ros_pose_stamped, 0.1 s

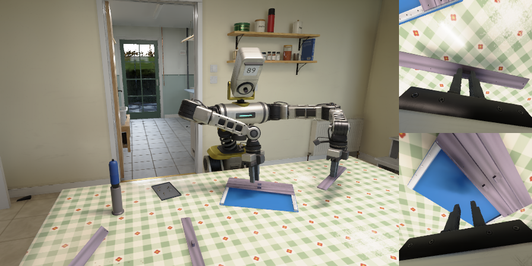R 429 -100 85, 14 4 -99, -48 87 -3, 25. L 512 244 105, 0 0 -100, -51 86 0, 17. Base. Camera 1320 -600 554, -93 26 -25, 27 96 0
right_pose: {position: {x: 0.4289, y: -0.1002, z: 0.0852}, orientation: {x: -0.251, y: 0.965, z: 0.003, w: 0.071}}
right_gripper: {position: 0.0246}
left_pose: {position: {x: 0.5122, y: 0.2445, z: 0.1054}, orientation: {x: 0.262, y: -0.965, z: 0.002, w: 0.000}}
left_gripper: {position: 0.0166}
base: {forward: 0.0000, left: 0.0000, turn_left: 0.000}

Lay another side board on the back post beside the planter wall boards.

right_pose: {position: {x: 0.4505, y: -0.1293, z: 0.0952}, orientation: {x: -0.095, y: 0.990, z: 0.000, w: 0.106}}
left_pose: {position: {x: 0.4984, y: 0.1937, z: 0.1144}, orientation: {x: 0.177, y: -0.984, z: 0.002, w: 0.000}}
left_gripper: {position: 0.0000}
base: {forward: -0.0003, left: 0.0000, turn_left: 0.000}
